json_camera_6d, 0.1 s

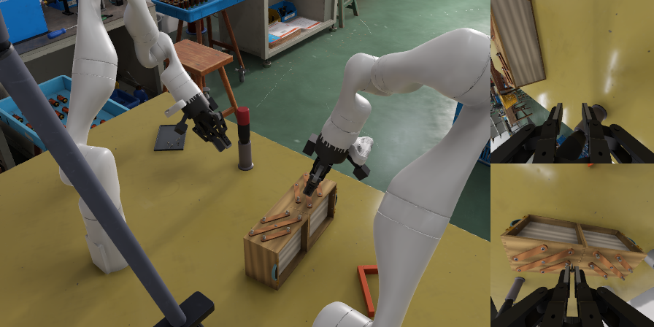R 154 51 1189, -30 72 63, -39 51 -77, 6. L -68 -61 1451, 57 80 16, -55 23 80, 30. Camera 945, -4 -80 -60
{"right": {"position": [0.154, 0.051, 1.189], "rotation": [0.873, 0.470, -0.130, -0.388, 0.508, -0.769], "gripper": 0.006}, "left": {"position": [-0.068, -0.061, 1.451], "rotation": [-0.604, 0.550, -0.577, -0.553, 0.232, 0.800], "gripper": 0.030}}

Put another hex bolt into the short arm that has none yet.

{"right": {"position": [0.154, 0.051, 1.189], "rotation": [0.873, 0.470, -0.130, -0.388, 0.508, -0.769], "gripper": 0.003}, "left": {"position": [-0.080, -0.066, 1.466], "rotation": [-0.696, 0.561, -0.448, -0.472, 0.113, 0.875], "gripper": 0.030}}
